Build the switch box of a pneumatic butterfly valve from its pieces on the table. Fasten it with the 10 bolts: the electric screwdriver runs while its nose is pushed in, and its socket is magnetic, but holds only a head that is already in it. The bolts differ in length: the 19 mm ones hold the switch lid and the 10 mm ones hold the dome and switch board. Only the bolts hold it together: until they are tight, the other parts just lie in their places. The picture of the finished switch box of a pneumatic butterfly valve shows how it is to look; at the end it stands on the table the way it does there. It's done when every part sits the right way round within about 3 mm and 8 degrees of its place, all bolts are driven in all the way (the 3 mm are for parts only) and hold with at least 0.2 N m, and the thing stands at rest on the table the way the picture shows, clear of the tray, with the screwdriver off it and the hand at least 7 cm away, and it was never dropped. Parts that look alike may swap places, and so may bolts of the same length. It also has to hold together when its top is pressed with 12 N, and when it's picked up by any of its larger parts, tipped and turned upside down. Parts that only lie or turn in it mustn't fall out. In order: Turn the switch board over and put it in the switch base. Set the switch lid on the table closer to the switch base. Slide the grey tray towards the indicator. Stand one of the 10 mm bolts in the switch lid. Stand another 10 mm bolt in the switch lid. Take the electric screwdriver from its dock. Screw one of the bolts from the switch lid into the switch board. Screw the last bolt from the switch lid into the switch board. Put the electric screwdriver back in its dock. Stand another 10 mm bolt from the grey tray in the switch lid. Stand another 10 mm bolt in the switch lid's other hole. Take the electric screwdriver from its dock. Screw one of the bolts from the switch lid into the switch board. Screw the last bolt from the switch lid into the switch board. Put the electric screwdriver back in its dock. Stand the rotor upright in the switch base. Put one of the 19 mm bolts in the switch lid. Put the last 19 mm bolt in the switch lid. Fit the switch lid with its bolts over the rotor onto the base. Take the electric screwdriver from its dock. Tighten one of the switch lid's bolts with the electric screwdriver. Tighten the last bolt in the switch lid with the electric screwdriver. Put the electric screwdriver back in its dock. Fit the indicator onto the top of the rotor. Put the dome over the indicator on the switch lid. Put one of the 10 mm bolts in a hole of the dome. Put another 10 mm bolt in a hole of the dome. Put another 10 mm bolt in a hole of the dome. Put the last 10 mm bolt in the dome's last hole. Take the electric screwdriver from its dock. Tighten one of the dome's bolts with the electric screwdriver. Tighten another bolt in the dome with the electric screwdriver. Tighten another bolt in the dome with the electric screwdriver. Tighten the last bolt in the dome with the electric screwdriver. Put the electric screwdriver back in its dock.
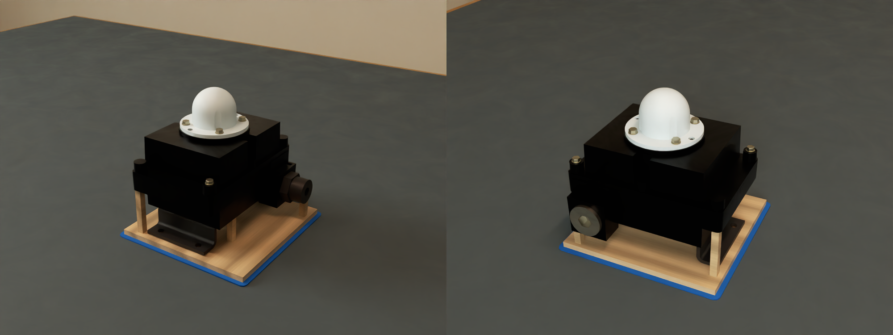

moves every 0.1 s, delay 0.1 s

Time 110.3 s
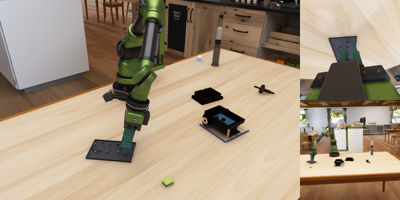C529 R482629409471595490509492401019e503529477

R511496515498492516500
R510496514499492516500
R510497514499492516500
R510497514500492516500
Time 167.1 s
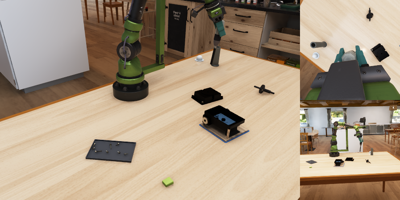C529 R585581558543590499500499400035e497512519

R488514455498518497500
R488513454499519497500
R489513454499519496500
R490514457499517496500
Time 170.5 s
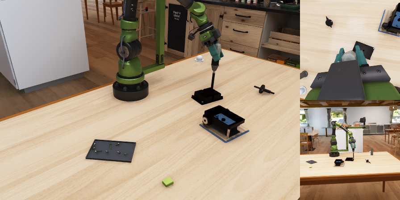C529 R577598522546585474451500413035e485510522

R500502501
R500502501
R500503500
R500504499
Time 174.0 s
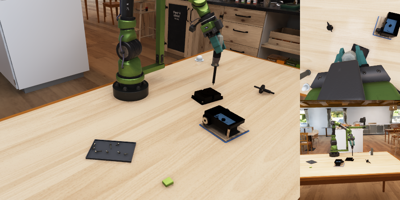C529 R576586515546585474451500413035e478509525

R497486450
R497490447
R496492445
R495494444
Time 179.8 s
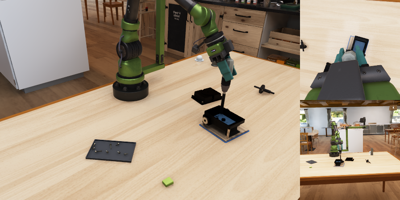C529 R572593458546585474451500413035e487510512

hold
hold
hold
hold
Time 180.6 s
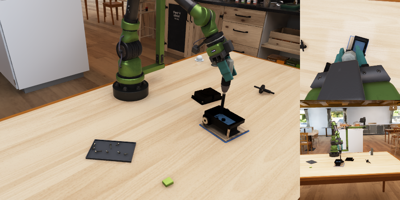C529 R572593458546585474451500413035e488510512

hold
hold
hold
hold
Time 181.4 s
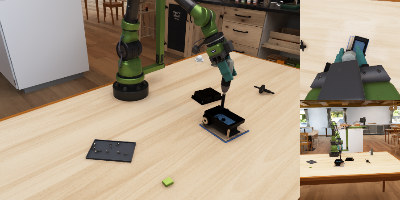C529 R572593458546585474451500413035e488511512

hold
hold
hold
R499505500
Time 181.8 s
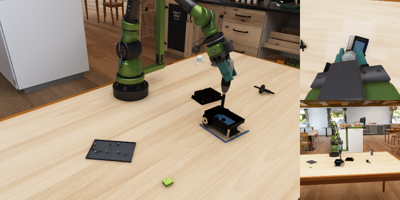C529 R572593458546585474451500413035e488511512

hold
hold
hold
hold
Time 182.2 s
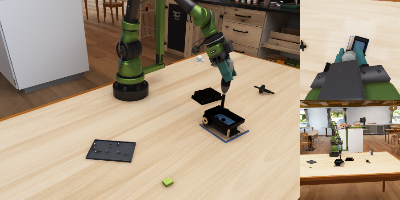C529 R572593458546585474451500413035e488511512

hold
R499503500
R500502500
R500501500
R500500500
R500500500
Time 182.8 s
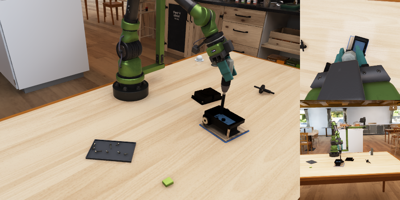C529 R572593458546585474451500413035e487510512

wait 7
R500499500
R500495500
R500490500
R499481502
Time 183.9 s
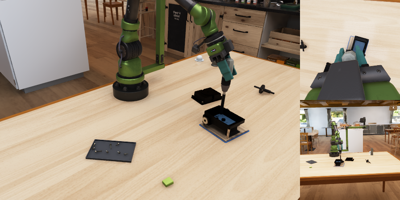C529 R572592458546585474451500413035e487510512

R498477505
R496479511
R494484519
R491494529
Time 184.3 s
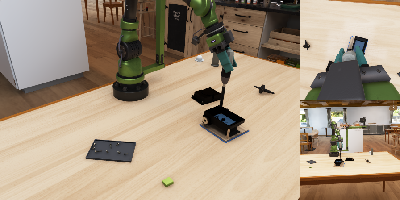C529 R571584460546585474450500413035e484510515

R489503538
R487510542
R486514544
R487517542
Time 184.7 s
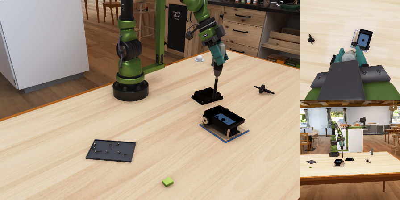C529 R567584475546585474450500413035e475509524

R489519537
R491519528
R493517519
R496514510
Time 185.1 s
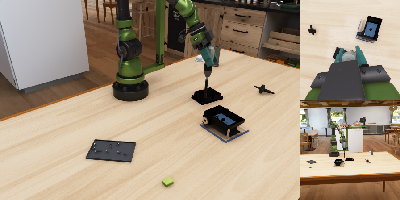C529 R562593491546585474450500413035e469510530

R499510504
R500506501
R500502500
hold
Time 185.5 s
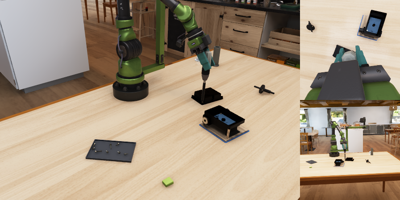C529 R561597493546585474451500413035e470510530

R500500499
hold
hold
hold
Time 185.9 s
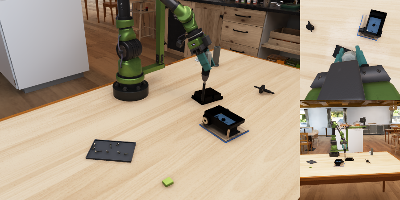C529 R561598493546585474451500413035e471510529

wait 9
R500500500
R500501500
R500502500
R500502500
R500502500
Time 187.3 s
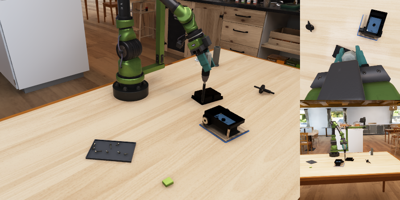C529 R561598493546585474451500413035e471510529

R500502500
R500503500
R500504500
hold
R499503500
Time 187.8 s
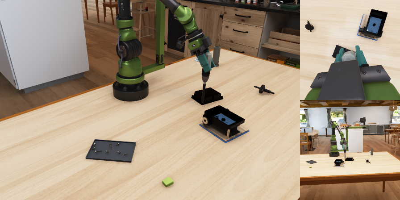C529 R561599493546585474451500413035e472510529

R499503500
hold
hold
hold
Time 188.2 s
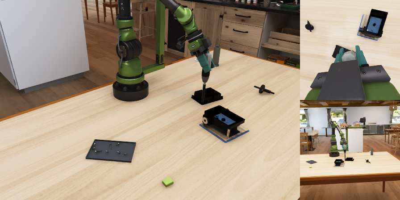C529 R561599493546585474451500413035e472510529

R499501500
R499500500
R500500500
R500500499
hold
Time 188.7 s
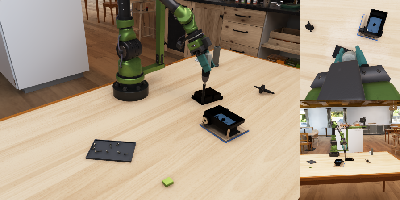C529 R561599493546585474451500413035e471510529

hold
hold
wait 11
R500499500
R500497500
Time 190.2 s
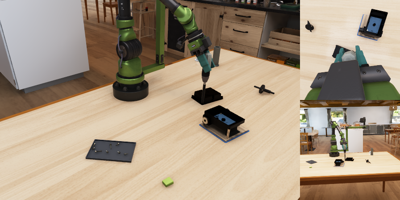C529 R561599493546585474451500413035e472510529

R500494501
R500490501
R500485500
R500480497
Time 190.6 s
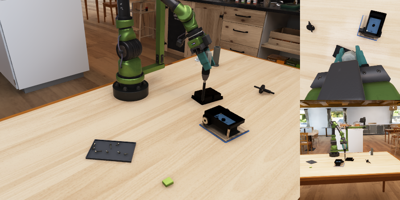C529 R561596493546585474451500413035e470510529

R501476492
R504475484
R507478473
R508481463
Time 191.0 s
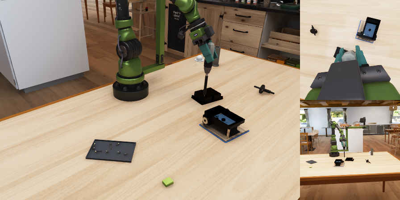C529 R562586488546585474451500413035e468510530

R508485455
R508488450
R508491446
R509493445
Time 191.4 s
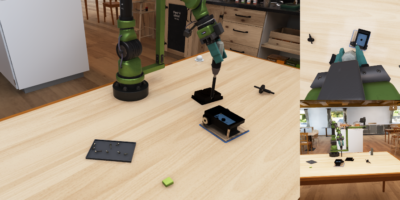C529 R566581468545585474451500413035e475509523

R509495447
R509498450
R508502455
R507506463500500499500
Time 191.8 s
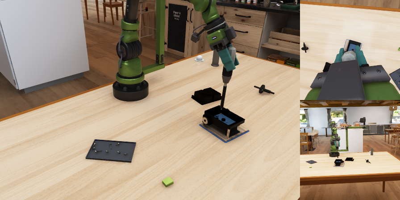C529 R570580446545585474451500413035e486510512

R505511474
R502514483
R500515493
R499514499
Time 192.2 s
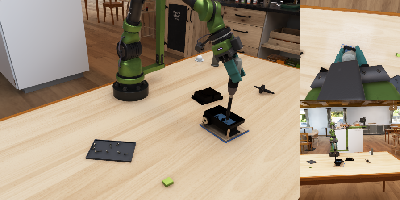C529 R572585435546585474451500413035e493513503

R500511502
R500506501
R500503501
hold
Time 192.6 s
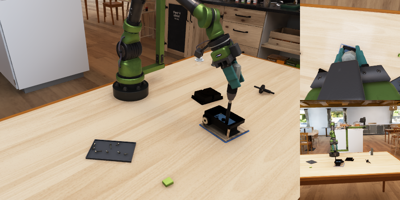C529 R571589435546585474451500413035e494513502

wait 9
R500500500
R501501499
hold
R500501500
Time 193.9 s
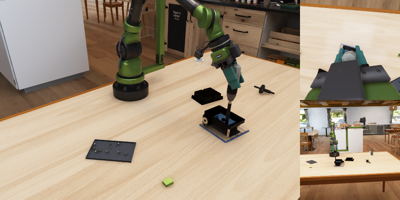C529 R572590435546585474451500413035e494514502

R499502500
hold
R500501500
hold
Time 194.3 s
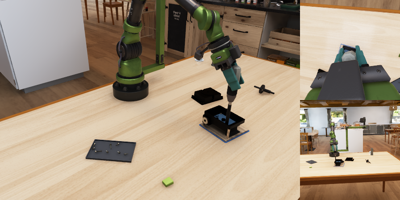C529 R572591435546585474451501413035e494514502

R500500501
hold
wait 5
R500500500
R500501500
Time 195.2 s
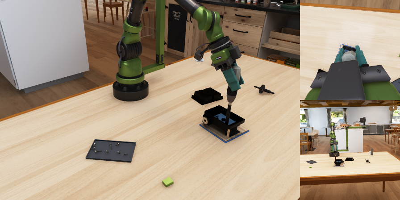C529 R572591435546585474451500413035e494514502

R500502500
R500502500
R500504500
R500505500
R500506500
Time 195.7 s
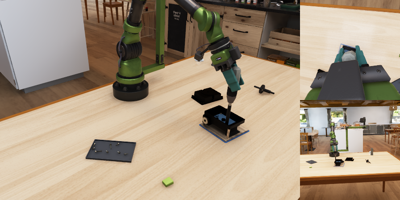C529 R572592435546585474451500413035e494514501

R500506500
R499506500
hold
hold
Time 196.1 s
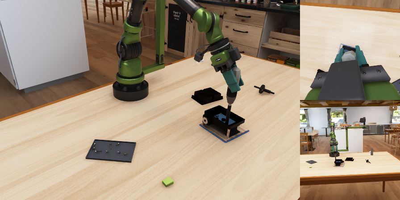C529 R572592435546585474451501413035e494514501

hold
hold
R500505500
hold
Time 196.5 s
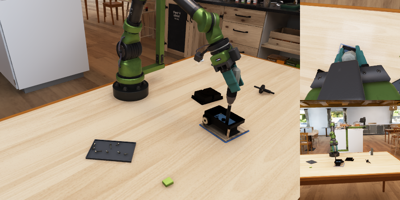C529 R572592435546585474451501413035e494514501

hold
hold
R499505500
hold
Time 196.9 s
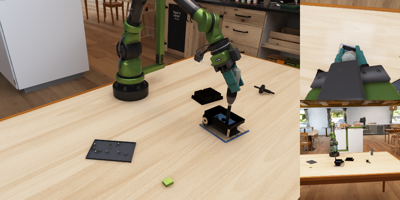C529 R572592435546585474451501413035e494514501

hold
hold
R500506500
hold
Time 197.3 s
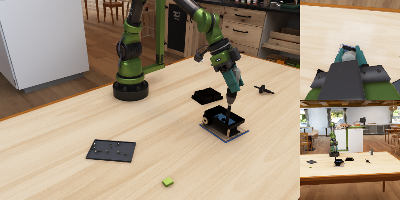C529 R572592435546585474451501413035e494514501

hold
hold
hold
hold
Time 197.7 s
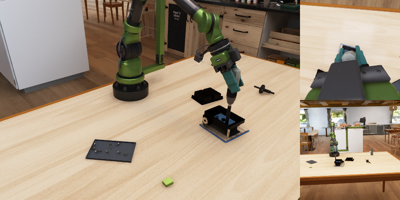C529 R572593435546585474451501413035e494514501

hold
hold
hold
hold
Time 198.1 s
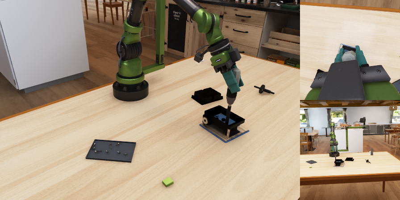C529 R572593435546585474451501413035e494514501

hold
hold
R500505500
hold
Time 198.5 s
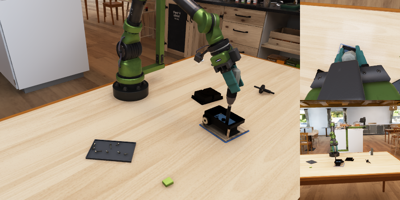C529 R572593435546585474451501413035e494514501

hold
hold
hold
hold
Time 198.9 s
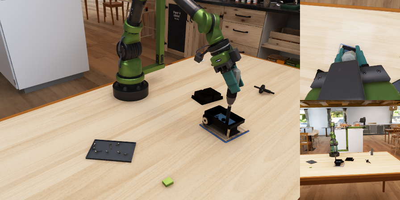C529 R572593435546585474451500413035e495514501

hold
R500505500
hold
hold
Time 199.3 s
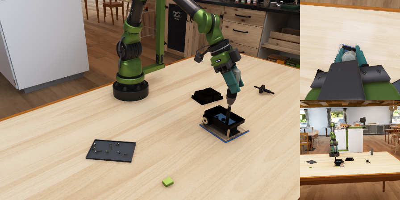C529 R572593435546585474451500413035e495514501

hold
hold
hold
R500502500
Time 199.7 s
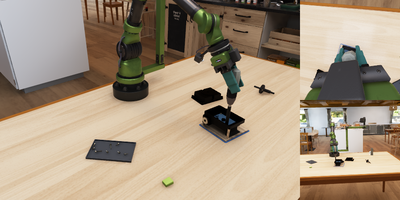C529 R572593435546585474451500413035e495514501

R500501500
R500500500
R500500500
hold
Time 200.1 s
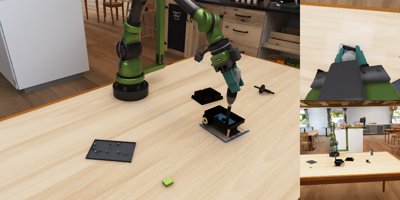C529 R572592435546585474451500413035e495514501

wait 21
R500501500
hold
hold
hold
hold
hold
hold
hold
hold
hold
hold
hold
hold
hold
hold
hold
R500499500
R500496500
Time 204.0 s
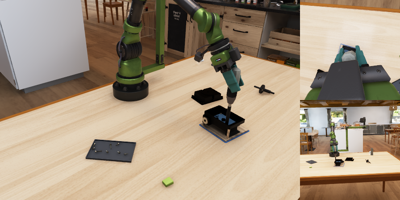C529 R572592435546585474451500413035e494514501

R500489500
R500481501
R501476505500499501500
R502475512500497501500
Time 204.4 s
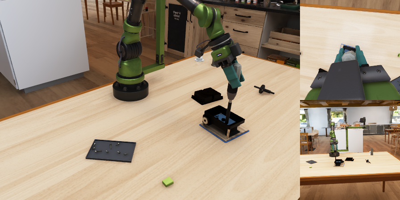C529 R572588436546585474451500413035e494513502

R504477523500495502500
R506482535500493502500
R507488546500490503500
R507492552501489503500
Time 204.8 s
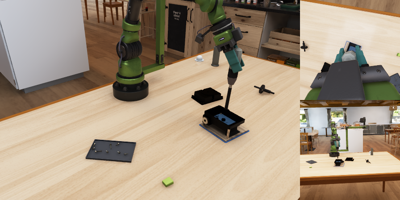C529 R574579448545586478458499409035e490512508

R508493555501488503500
R509493555501488503500
R509493555501488503500
R509492554501488503500
